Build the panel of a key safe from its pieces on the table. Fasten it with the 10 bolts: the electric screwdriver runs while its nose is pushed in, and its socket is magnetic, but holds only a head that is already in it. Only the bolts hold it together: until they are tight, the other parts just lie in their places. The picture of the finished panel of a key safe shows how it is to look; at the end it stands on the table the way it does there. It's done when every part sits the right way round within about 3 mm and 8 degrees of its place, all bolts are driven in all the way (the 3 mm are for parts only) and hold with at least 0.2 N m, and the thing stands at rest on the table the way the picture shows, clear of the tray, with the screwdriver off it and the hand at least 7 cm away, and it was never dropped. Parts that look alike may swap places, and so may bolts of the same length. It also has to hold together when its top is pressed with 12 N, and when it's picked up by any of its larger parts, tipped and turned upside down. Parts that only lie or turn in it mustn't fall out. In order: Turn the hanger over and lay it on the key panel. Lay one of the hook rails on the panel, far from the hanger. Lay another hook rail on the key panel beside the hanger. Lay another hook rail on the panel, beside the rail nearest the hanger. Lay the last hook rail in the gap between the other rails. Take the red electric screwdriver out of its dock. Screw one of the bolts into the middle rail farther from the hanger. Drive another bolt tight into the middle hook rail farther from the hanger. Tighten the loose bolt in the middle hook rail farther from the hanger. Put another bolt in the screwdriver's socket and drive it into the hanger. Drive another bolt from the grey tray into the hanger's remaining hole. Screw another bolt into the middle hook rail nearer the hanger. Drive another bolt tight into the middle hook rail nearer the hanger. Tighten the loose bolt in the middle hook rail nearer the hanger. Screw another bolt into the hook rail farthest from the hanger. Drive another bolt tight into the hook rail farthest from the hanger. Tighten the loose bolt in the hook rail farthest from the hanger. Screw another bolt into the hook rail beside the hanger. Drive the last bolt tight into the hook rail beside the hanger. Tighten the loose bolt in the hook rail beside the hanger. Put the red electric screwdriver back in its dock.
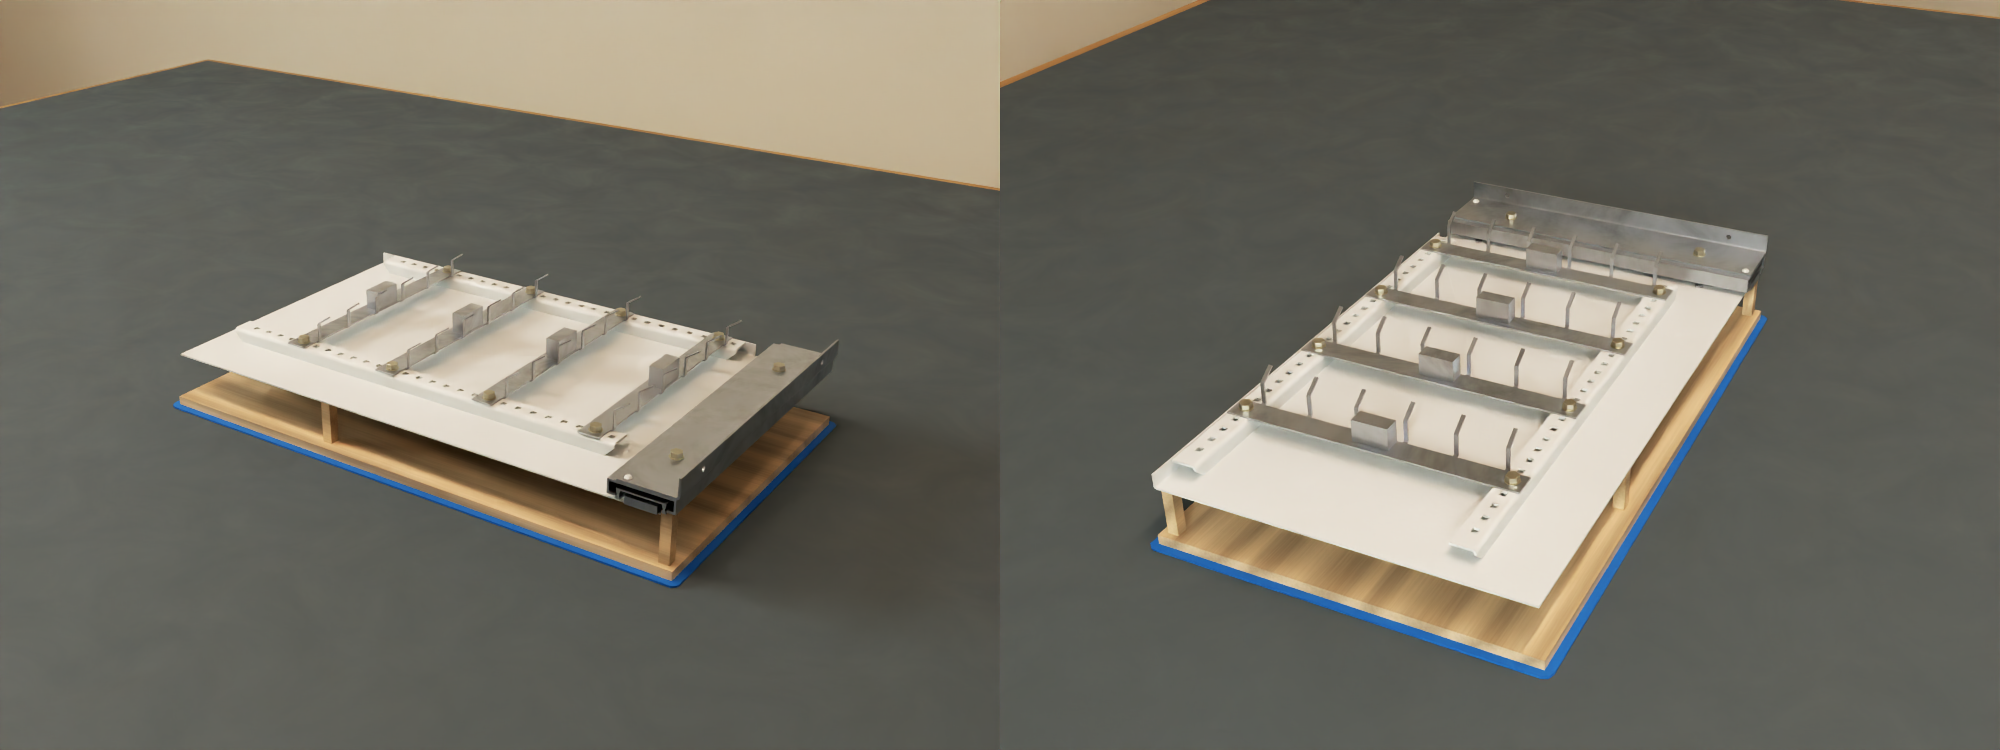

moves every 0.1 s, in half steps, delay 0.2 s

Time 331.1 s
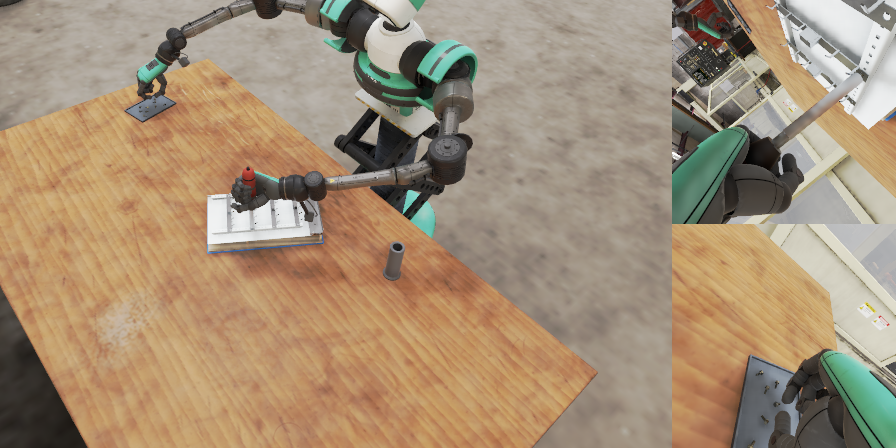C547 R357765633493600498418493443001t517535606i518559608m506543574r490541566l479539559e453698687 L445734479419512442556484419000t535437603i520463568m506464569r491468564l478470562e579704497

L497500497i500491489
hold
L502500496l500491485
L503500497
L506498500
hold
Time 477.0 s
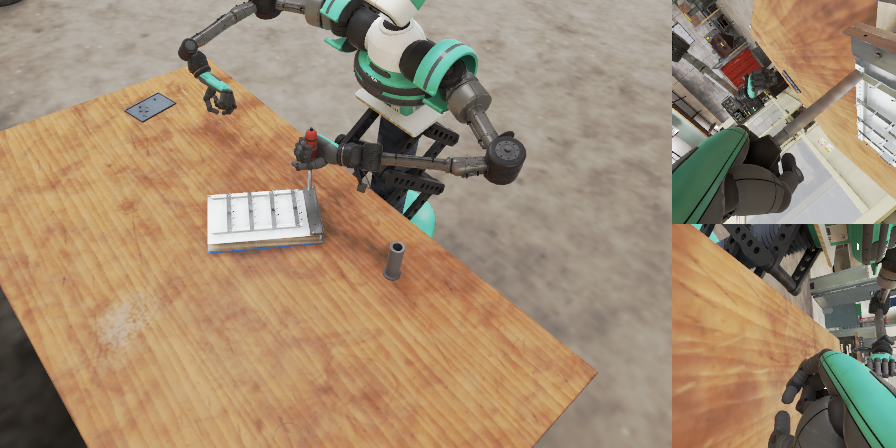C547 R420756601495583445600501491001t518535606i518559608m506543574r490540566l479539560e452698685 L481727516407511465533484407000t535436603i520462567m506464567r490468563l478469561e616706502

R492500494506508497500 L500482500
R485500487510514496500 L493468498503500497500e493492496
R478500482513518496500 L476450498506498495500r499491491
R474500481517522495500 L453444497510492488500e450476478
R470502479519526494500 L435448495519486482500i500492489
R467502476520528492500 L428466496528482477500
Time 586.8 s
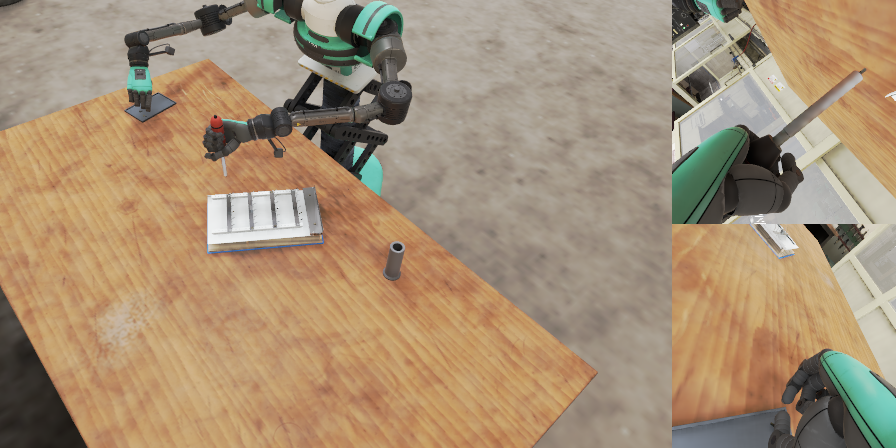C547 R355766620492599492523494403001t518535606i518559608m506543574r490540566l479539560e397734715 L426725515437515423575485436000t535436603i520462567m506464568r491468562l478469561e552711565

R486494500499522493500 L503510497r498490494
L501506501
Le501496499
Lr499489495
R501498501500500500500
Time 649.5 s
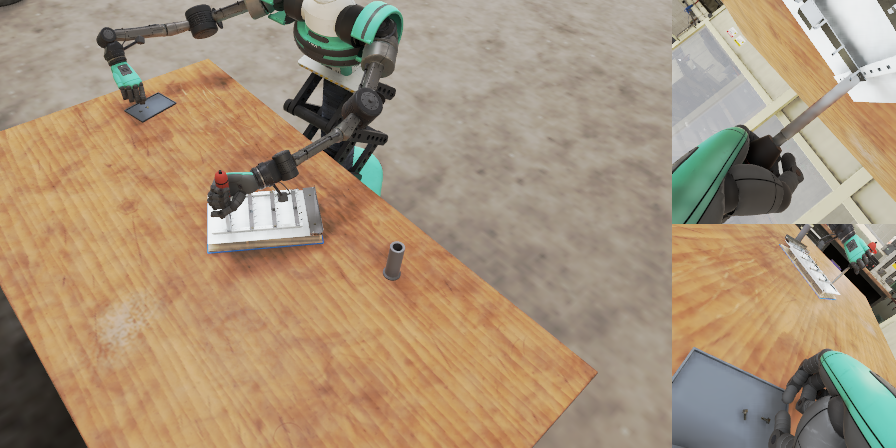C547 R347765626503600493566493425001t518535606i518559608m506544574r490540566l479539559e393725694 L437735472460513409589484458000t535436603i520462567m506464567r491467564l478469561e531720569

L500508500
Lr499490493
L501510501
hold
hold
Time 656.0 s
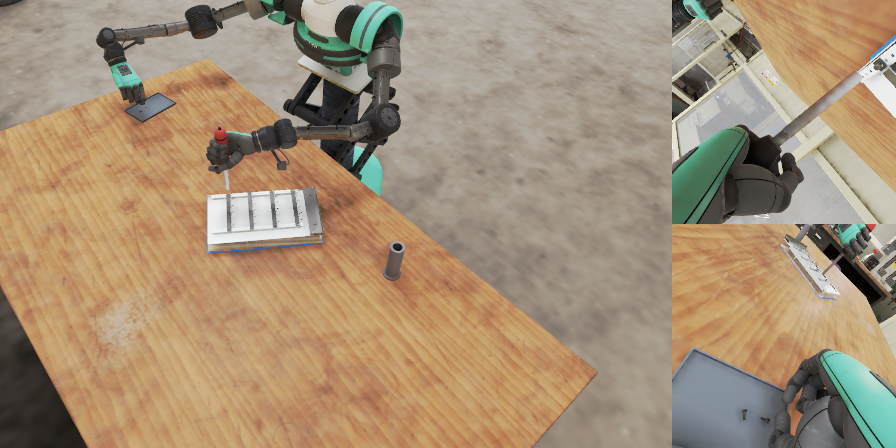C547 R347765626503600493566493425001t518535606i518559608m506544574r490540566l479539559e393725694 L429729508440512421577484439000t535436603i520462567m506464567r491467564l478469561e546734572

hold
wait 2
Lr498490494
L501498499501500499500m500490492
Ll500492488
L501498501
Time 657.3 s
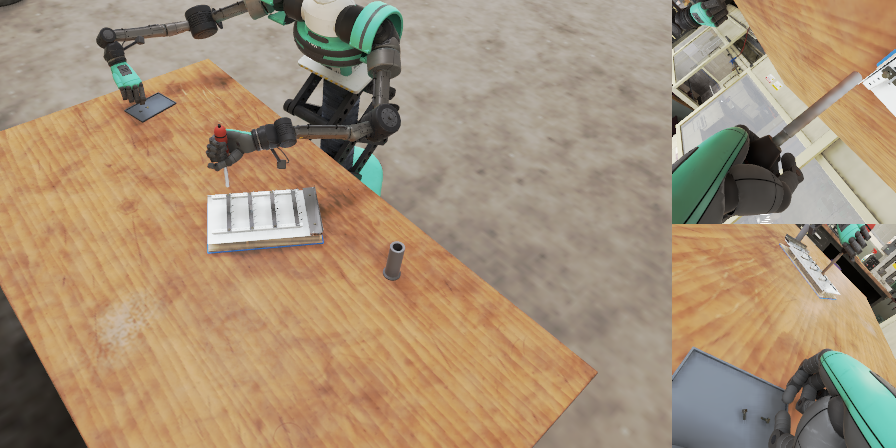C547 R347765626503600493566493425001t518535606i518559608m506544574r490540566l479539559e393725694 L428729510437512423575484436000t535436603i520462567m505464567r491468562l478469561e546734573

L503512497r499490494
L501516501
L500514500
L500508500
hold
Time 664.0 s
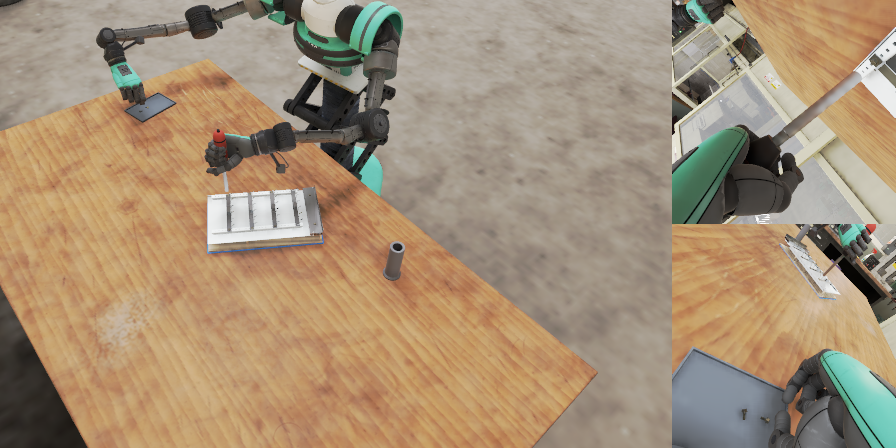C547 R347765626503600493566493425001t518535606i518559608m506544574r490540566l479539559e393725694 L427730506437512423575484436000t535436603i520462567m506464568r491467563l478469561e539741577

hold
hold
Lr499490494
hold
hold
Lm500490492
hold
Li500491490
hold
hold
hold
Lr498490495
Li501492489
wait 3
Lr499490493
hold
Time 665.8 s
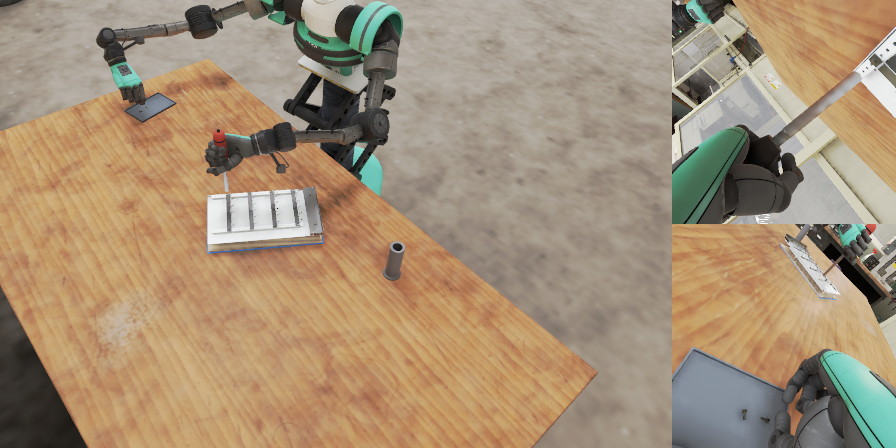C547 R347765626503600493566493425001t518535606i518559608m506544574r490540566l479539559e393725694 L427730506437512423575484436000t535436603i520462567m505464567r490467564l478469561e539741577

hold
hold
hold
hold
Lr499491492
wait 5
Lr499490494
hold
R500508500500496500500
R500522500499490501500
R501534501500486500500
R500540503500488500500
R500534500500492500500
R500524500
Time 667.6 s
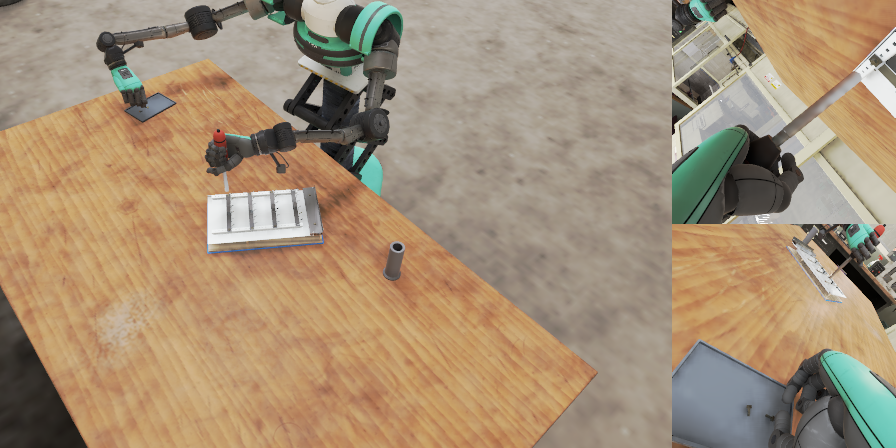C547 R347769626503600493570493429001t518535606i518559608m506544574r490540566l479539559e394724691 L427730506437512423575484436000t535436603i520462567m505464567r491468562l478469561e539741577

R500510500
hold
Lr498490495
R501500501 Li500492488
hold
hold
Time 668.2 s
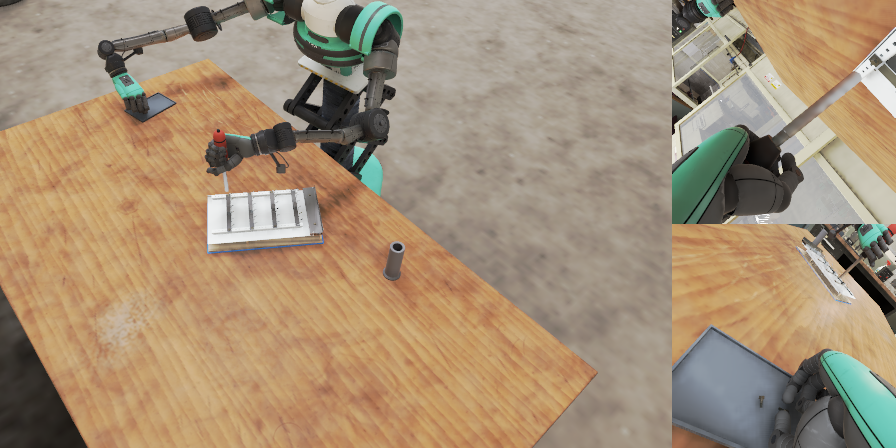C547 R347775626503600493572493431001t518535606i518559608m506544574r490540566l479539559e394723687 L427730506437512423575484436000t535436603i520462567m505464567r491468562l478469561e539741577

hold
Lr499490493
R500500500
R500502500
R500502500
hold
R501502501t500504500i501496500 Li501492489
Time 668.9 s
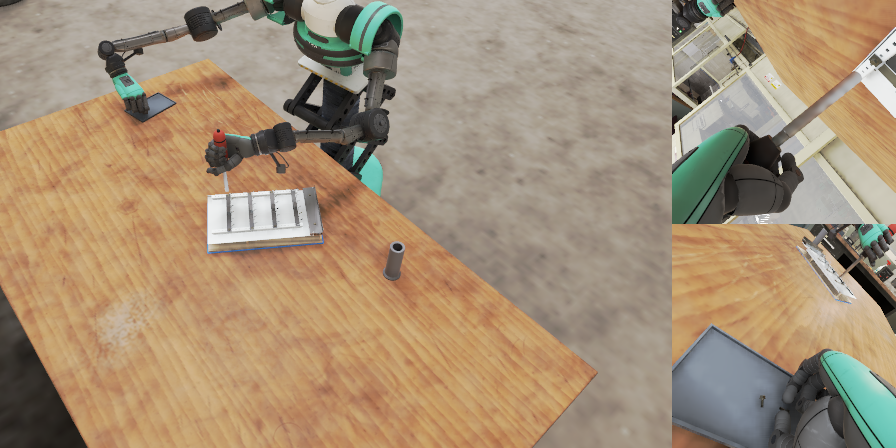C547 R347775626503600493572493431001t518535606i518559608m506544574r490540566l479539559e395723687 L427730506437512423575484436000t535436603i520462567m505464567r491467563l478469561e539741577

Rt500505500i501495500
Lr499491492
Ri500495500
Ri500496500
Rt500502501
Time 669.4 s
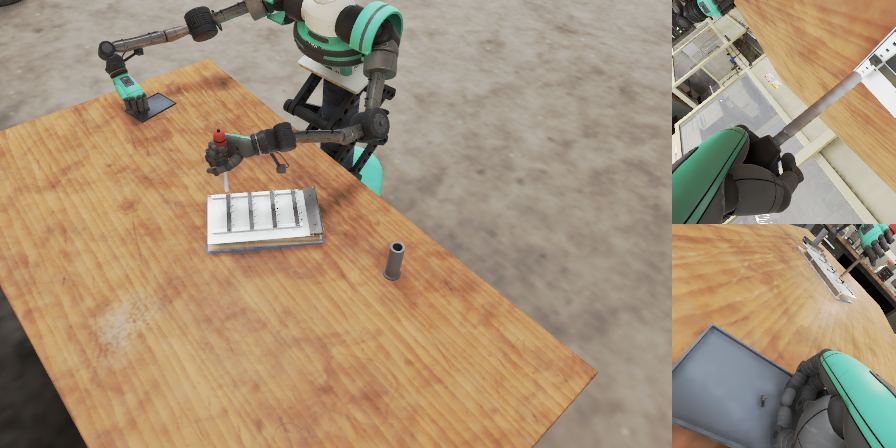C547 R347776626503600493572493431000t518540606i519555608m506544574r490540566l479539559e395723687 L428730506437512423575484436000t535436603i520462567m505464567r491467563l478469561e539741577

Rt500499500i500499500
R499502501t500501498i500498498m500500498r500501498l500500498
Rm500500497r500500497 Lr499490494
Rt500503499i500497499m500500497l501500497
Rm500500497r500500497
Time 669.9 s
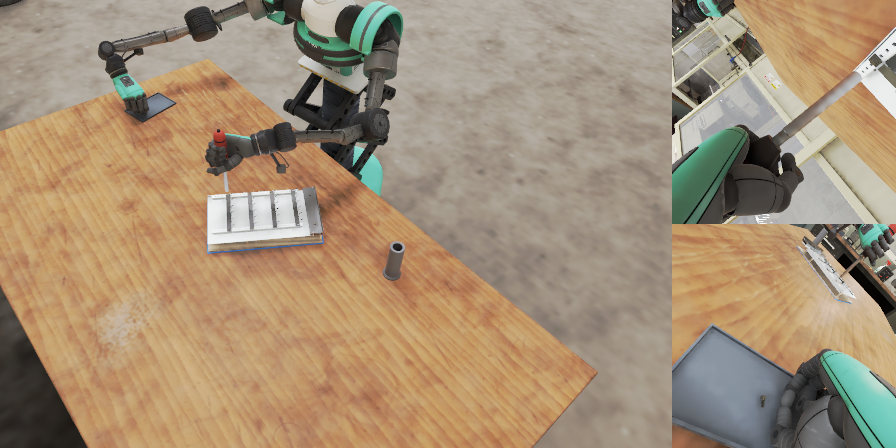C547 R347776626503600493572493431000t518540606i519553607m506543573r490540565l479539558e395723687 L428730506437512423575484436000t535436603i520462567m505464567r491468562l478469561e539741577

Rm500500497r500500497l501501498
Rm500500497l500501498
Rm500500497r500501498
Rl500501499
Rl500501499
Rr499501499 Lr498490495
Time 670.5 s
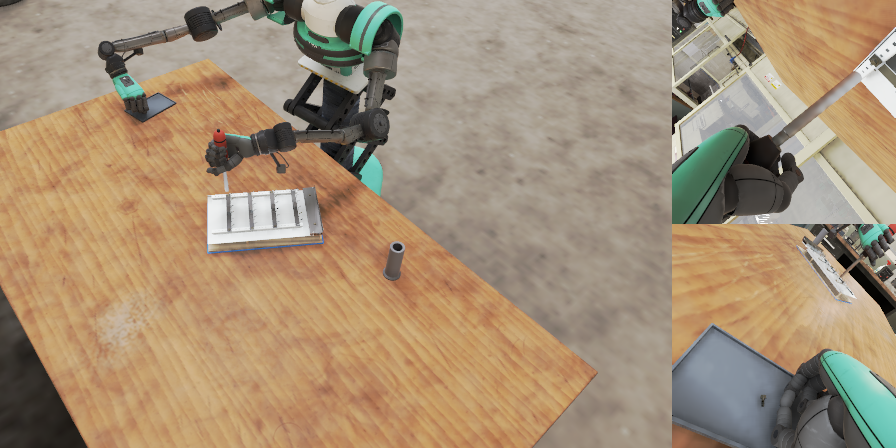C547 R347775626503600493572493431000t517540606i519553608m507544568r490540561l479540555e395723687 L428730506437512423575484436000t535436603i520462567m505464567r491468562l478469561e539741577

R500500500
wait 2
Ri501497498
Lr499490493
R501498501
R501492501
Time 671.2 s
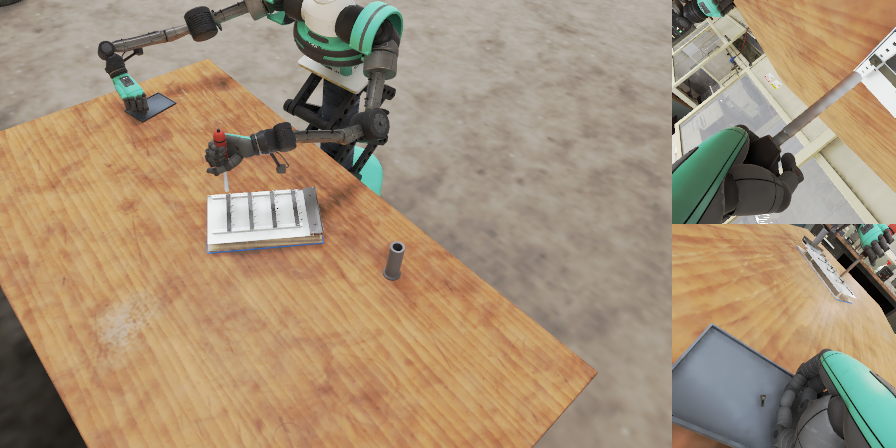C547 R347775626503600493572493431000t517540606i519553608m507544567r490542559l479541554e395723687 L428730506437512423575484436000t535436603i520462567m505464567r490467564l478469561e539741577

R501486501
R501478501
R501474501
R501470501
R500466500 Lr499491492l500492488
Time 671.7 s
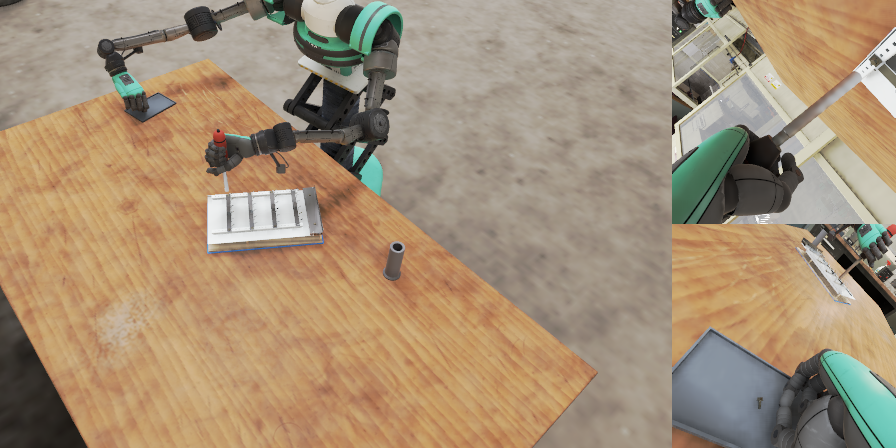C547 R347773626503600493572493431000t518540606i519553608m507544567r490542559l479541554e394723688 L427730506437512423575484436000t535436603i520462567m505464567r491467564l478469561e539741577

R500468500
R499476501
hold
R501496501
hold
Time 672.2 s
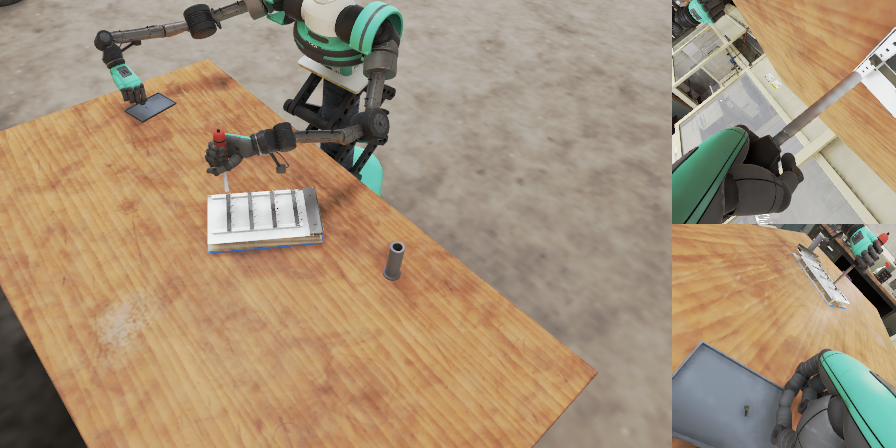C547 R347766626503600493572493431000t518540606i519553608m507544567r490542559l479541554e394722689 L427730506437512423575484436000t535436603i520462567m505464567r491468562l478469561e539741577

Lr499490494
Rt501503498
hold
hold
hold
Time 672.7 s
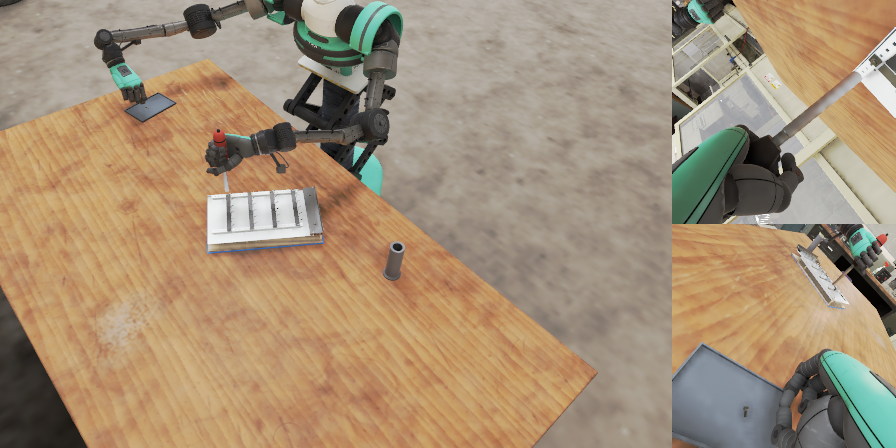C547 R347766626503600493572493431000t518540606i519553608m507544567r490542559l479541554e393722689 L427730506437512423575484436000t535436603i520462567m505464567r491468562l478469561e539741577

Ri500497499
hold
R509500497497492503500 L501492501i500492489
R519502496496484507500 L498486504
R530506494494476508500 L487486518509498497500r499490495
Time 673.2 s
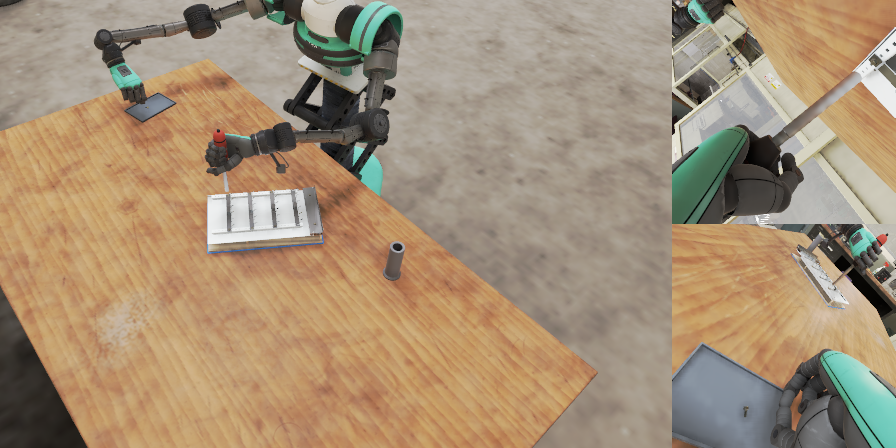C547 R347766626503600493572493431000t518540606i519552608m507544567r490542559l479541554e393722689 L427730506437512423575484436000t535436603i520462567m505464567r491468562l478469561e539741577

R537506493493472510500 L470496536517496495500
R541506492488466511500 L453510555524496494500
R544508492488462511500 L444522569530494494500
R547508492487462509500 L437528576534494493500
R548506490487462509500 L437532576536494494500l501491488
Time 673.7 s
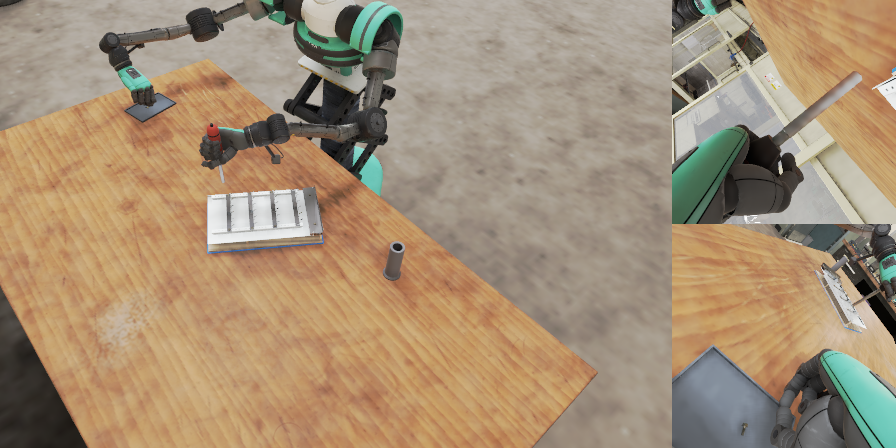C547 R354767624498599487585495448000t518540606i519552608m507544567r490542559l479541554e395727693 L422729512439521423576488436000t535436603i520462567m505464567r491467563l478469561e536740577

R547504492484462509500 L438532574534494496500
R547506492486462508500 L439536576535494497500i501492489
R546508493484462507500 L439534576534494498500r498490493
R546508493484462504500 L439534576535494500500
R541508494484464504500 L439534576534494501500m500490492e464496514
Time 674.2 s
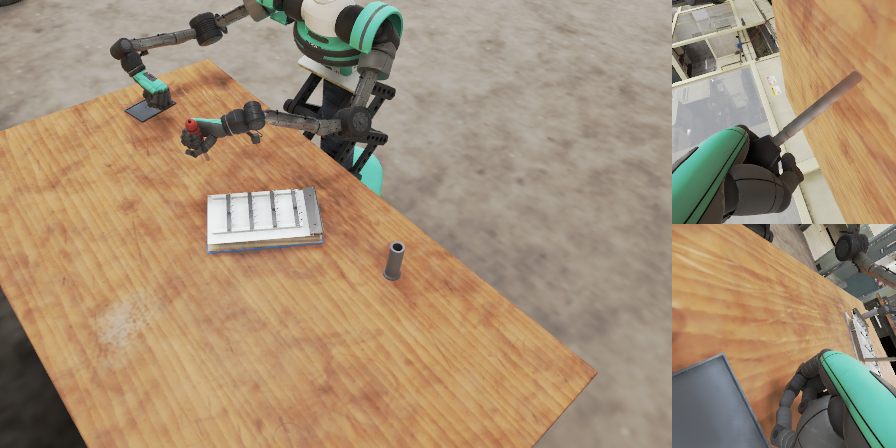C547 R366769621495596473598499480000t518540606i519552608m507544567r490542559l479541554e396733696 L406739531445545430579503439000t535436603i520462567m505464567r491467564l478469561e524742582

R537510493487470504500 L441534574535496503500e471488508
R527512494490476501500 L442534573534496504500r499491492
R520512495493482501500 L439532576534496507500
R511512498 L438536577534494507500l500492488
R504510499 L438538574532494508500
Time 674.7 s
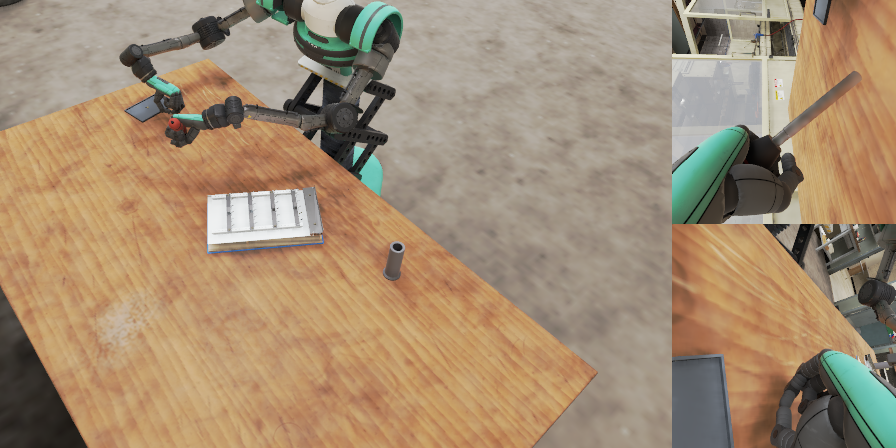C547 R375771619501592461600502508000t518540606i519552608m507544567r490542559l479541554e398736697 L391749550447564444582521447000t535436603i520462567m506464567r490467563l478469561e514742587

R500506500 L441538574531496510500e464498531
L445536573529496511500e471488516
R500500500 L458530564524496508500e481486506
L471526557517498506500e488492505
L486522546e496498501
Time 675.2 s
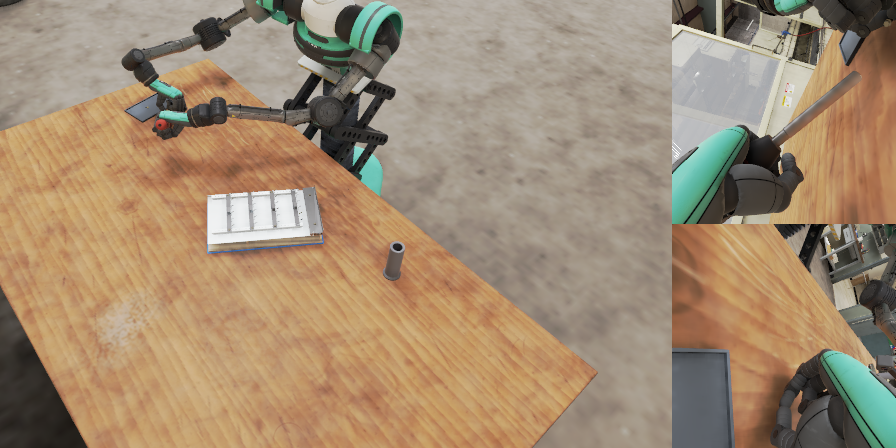C547 R377774618502592460599503512000t518540606i519552608m507544567r490542559l479541554e399737696 L375760570444573461582541459000t535436603i520462567m506464567r491468562l478469561e503742596

L493518537r499490494e501500499
L499512525
L499508517e501500499
L500504511
R501496501
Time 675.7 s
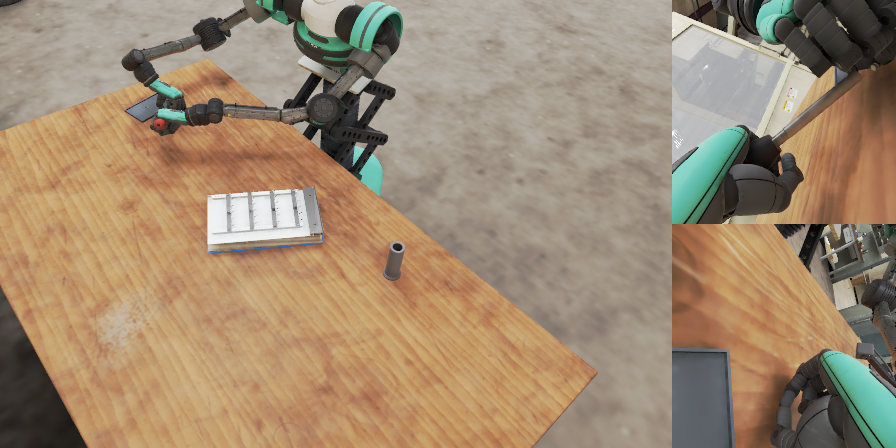C547 R377774618502592460599503512000t518540606i519552608m507544567r490542559l479541554e399737696 L371766581442574465581546463000t535436603i520462567m506464567r491468562l478469561e502742597

L501498501
hold
hold
hold
Rt500503499 Lr498490495
hold
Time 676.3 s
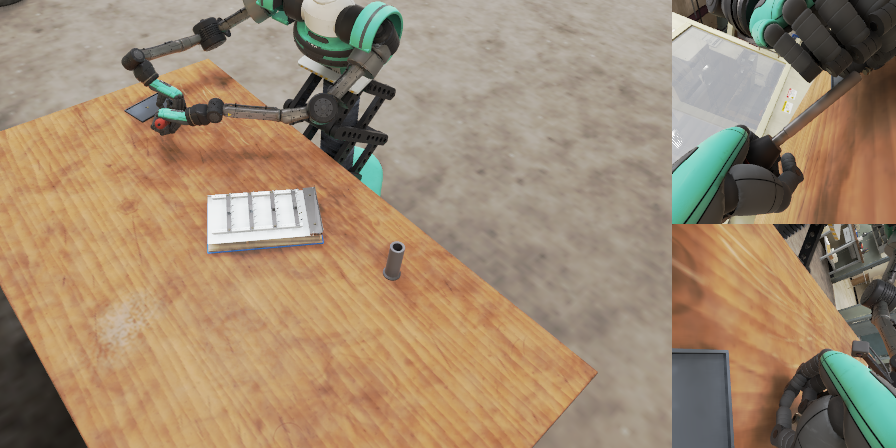C547 R377774618502592460599503512000t518540606i519552608m507544567r490542559l479541554e399737696 L371767582442574466581546463000t535436603i520462567m506464567r491468562l478469561e502742597

hold
Lr499490494
Ri501497498
hold
Rt501505497i501495497m500501498r500501499l500500499 L503500500m499490492
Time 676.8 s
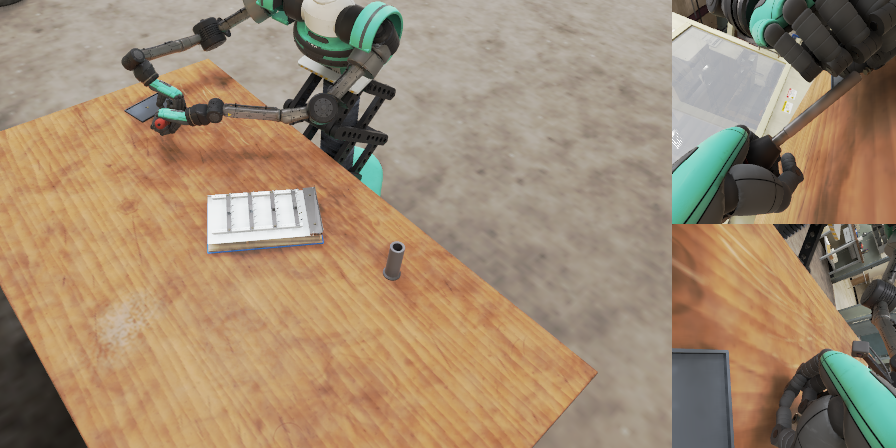C547 R377774618502592460599503512000t518540606i519552608m507544567r490542559l479541554e399737696 L371767582442574466581546463000t535436603i520462567m506464567r491467564l478469561e502742597

R500500500r500501498l500500498 L504502502e504496493
Rt501506497m500500497 L504502504r499490493
Rm500501498r500501498l500501498 L501500507e502494493
R501498501r500501498 L501502510
Rm500501499 L500502508r499491492
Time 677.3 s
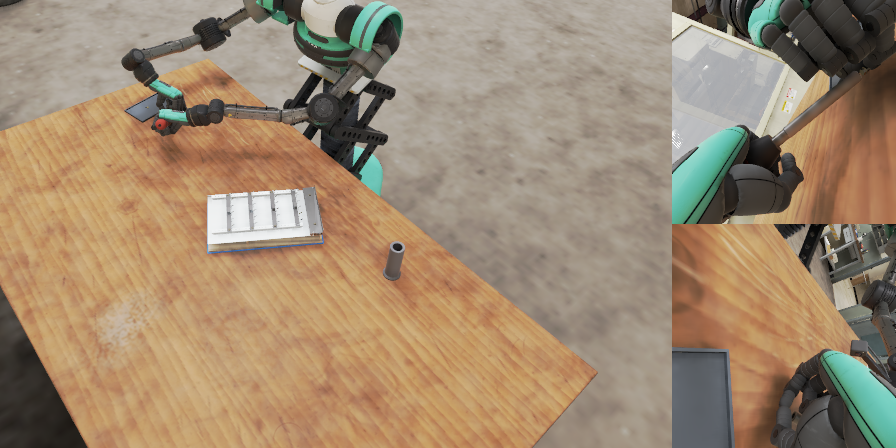C547 R377774618502592460599503512000t518540606i519552608m507544564r490542558l478541552e399737696 L371767583442574466581546463000t535436603i520462567m505464567r491467564l478469561e502741596

L500502508
L500502508
L500504508
L497504508e497498500
Ri501494496 L498506510
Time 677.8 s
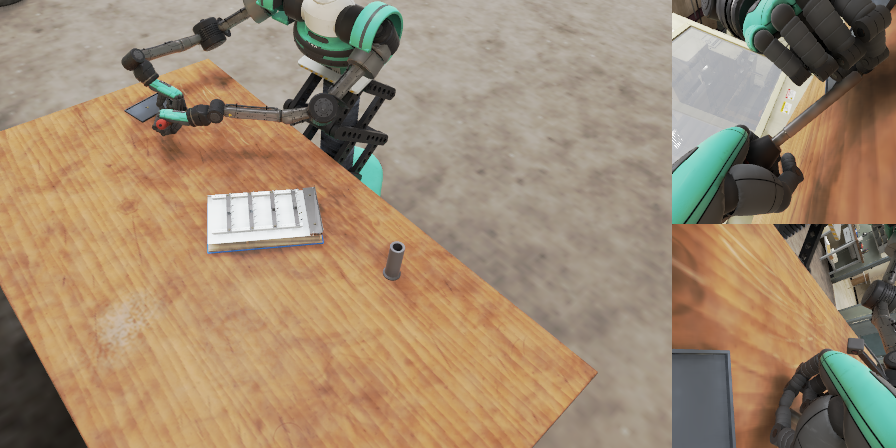C547 R377774619502592460599503512000t519540606i519552608m507545563r490543556l478542551e399737697 L371768584442574466581546463000t535436603i520462567m505464567r491468562l478469561e502741596

Rt499505497 L498506510e497496500
R503498497491494503500 L498506510m500490492
R502496496481488504500
R501496499476488503500
R500496497474492502500e500506527 Lr498490494
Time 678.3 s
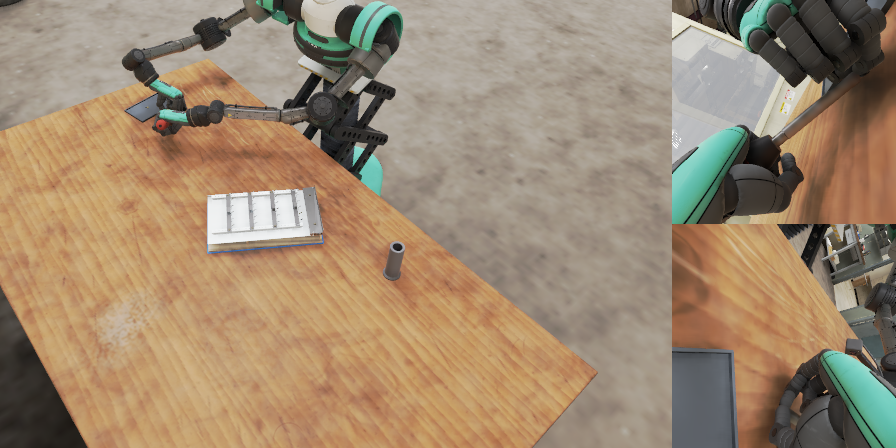C547 R376774619502590457599504514000t519540606i519552608m507545563r490543556l478542551e399738697 L371770585442574467581546463000t535436603i520462567m505464567r491468562l478469561e502740595

R500496497480504496500
R502496496491516487500i501495497
R502494496498516486500t498503498 L500498506
R502494496499510493500i501496498m500499502r500499501l501499501 L500498503
Rt499503499r500499502l501499502 L501494499r499490495
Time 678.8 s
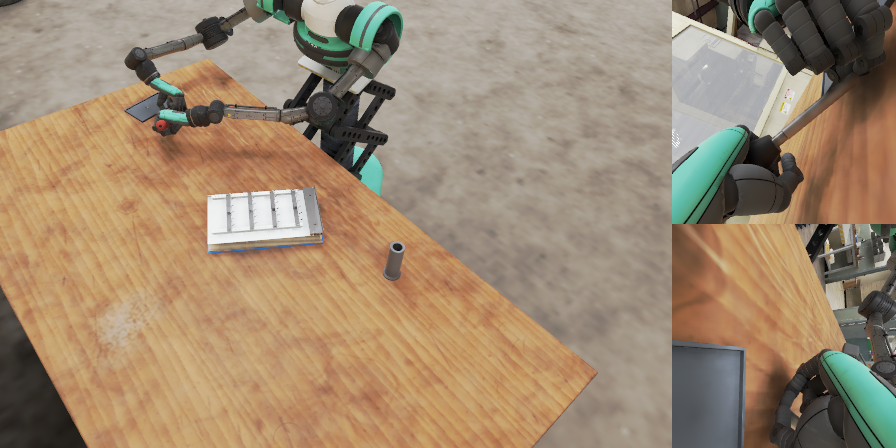C547 R376774619504583445599502511000t519540606i519552608m507545563r490543556l478542551e399740703 L371770586442575467581546463000t535436603i520462567m505464567r490468562l478469561e502740595

Rm500499502 L503494497
R502496496m500500502 L502492496
Rr500500501l500500501 L502492496i500492489r499490494
L502492496m500489493
hold
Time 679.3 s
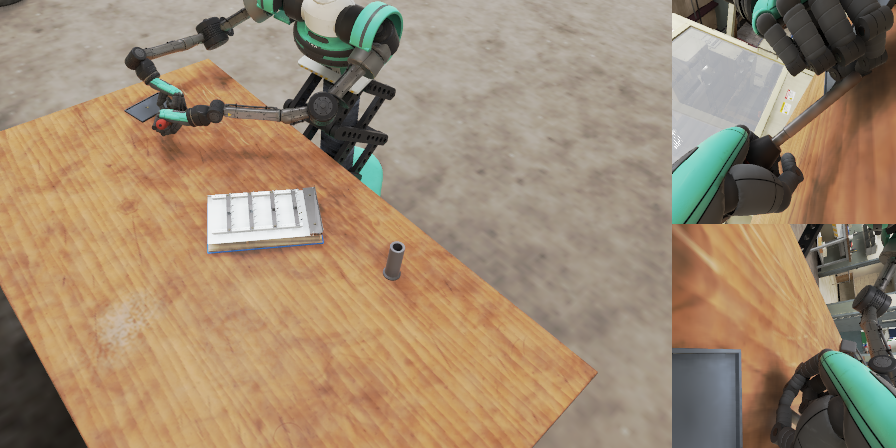C547 R377774618504583444600501509000t518541606i519552608m507544566r490542558l479541553e400740703 L371769585442574466581546463000t535436603i520462567m505464567r491467564l478469561e502740595

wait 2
Rt500502499
Lm500490492
L501496499r499491493
Rt500501500i500497498 L503496497
L503494494i501492489r499491492
Rt501500500i500498498m500500501r500499501l501499501 L503492492
Rm500499502l501499502 L502490490
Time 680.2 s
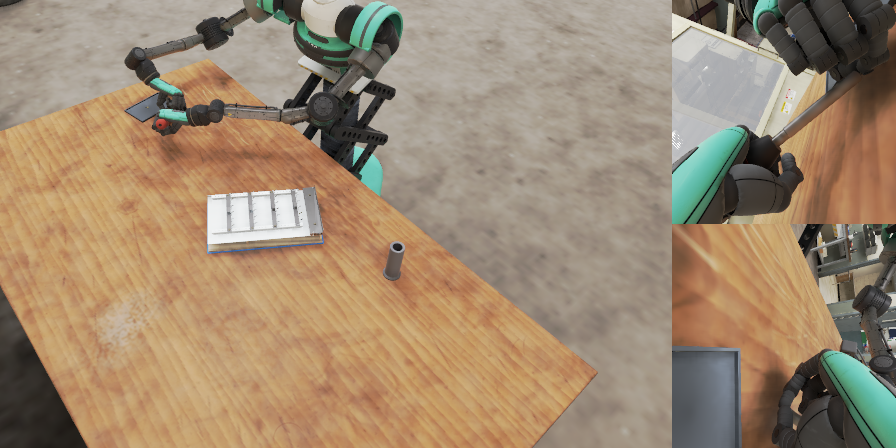C547 R377774618504583444600501509000t517541606i519552608m507544566r490542559l478541553e400740703 L371768584442574465581546462000t535436603i520462567m506464567r491467563l478469561e502740594

R501498501r500499502 L502490490
Rt500501500i500499500m500500502l500500502 L502492490
Rm500500502r500500502 L502492493
L502496496
R500500500m500500502r500500501l500500501
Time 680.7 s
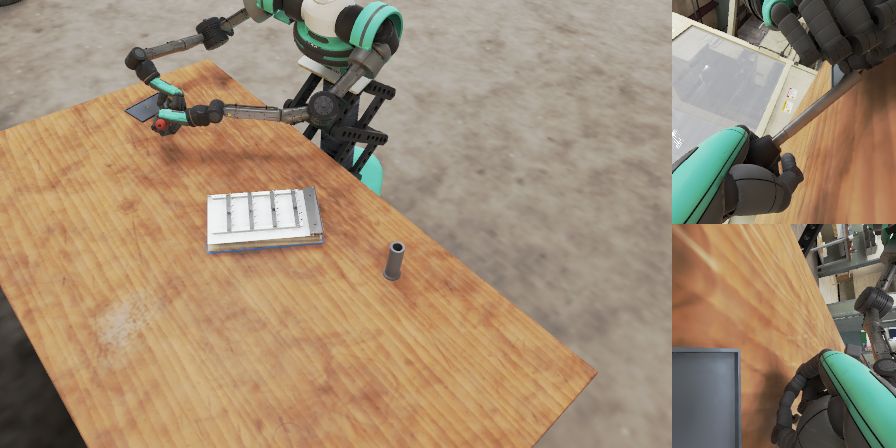C547 R377774618504583445600501509000t518540606i519551607m507543568r490541561l479540555e400740703 L371767581442574466581546463000t535436603i520462567m506464567r491468562l478469561e503738593

hold
L501496501r498490494
Rr500500501
Lm499490492
hold
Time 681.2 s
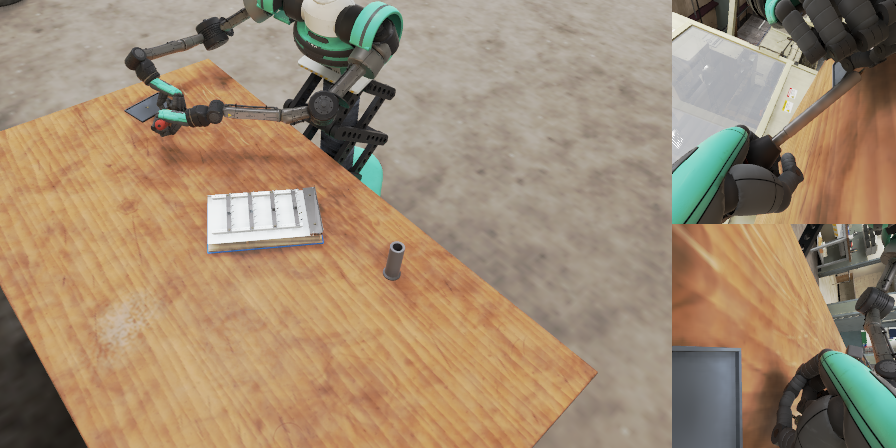C547 R377774618504583444600501509000t517541606i519551607m507544570r490541562l478540556e400740703 L371766581442574466581546463000t535436603i520462567m506464567r491468562l478469561e503738593

hold
Lr499490495
hold
hold
Lr499490494
hold
hold
hold
Lm500490492
hold
Lr499490493
hold
Lr499491492
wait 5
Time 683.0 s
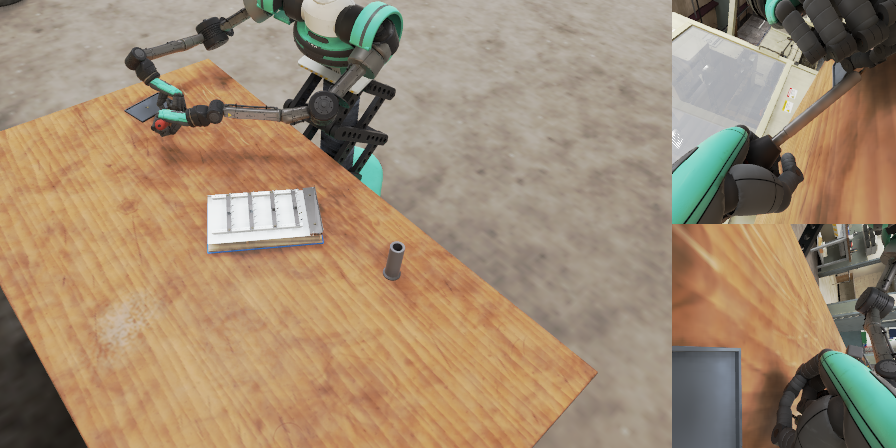C547 R377774618504583444600501509000t517541606i519551607m507544570r490541563l478540557e400740703 L371766581442574466581546463000t535436603i520462567m505464567r491468562l478469561e503738593

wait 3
Lr498490494
hold
R501498501
R501494504t500500499i500501500m499500501r500499501l501499501 L502494496
R501488510501504501500t500497500i499505500m499500502l500500501 L506490489
R497484514506522500500t500495500i499508500r500500502l500500502 L529482476499500499500
R491484514507544499500t500495501m500500502r500500502l500500502 L556474464496500498500r499490495e555502457
R488484514510556499500m500500502r500500502 L579468459496498498500
